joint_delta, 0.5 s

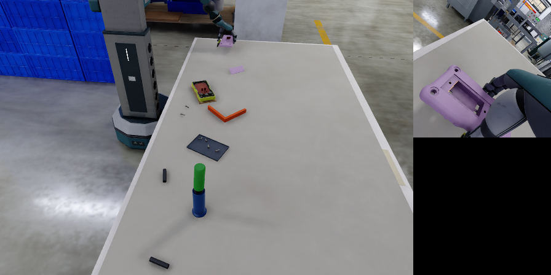R joints 94 60 94 -11 3, 36 -615 821, 3 0 -100, -10 -99 0, 89, tips 15 -6 125, 21 98 126, 4 98 126. Torso joints 710. Base. Camera -1762 -733 1551, 74 10 -66, 14 -99 0

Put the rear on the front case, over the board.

R405474550483501485t500522503i499483502m500493500 B500500500
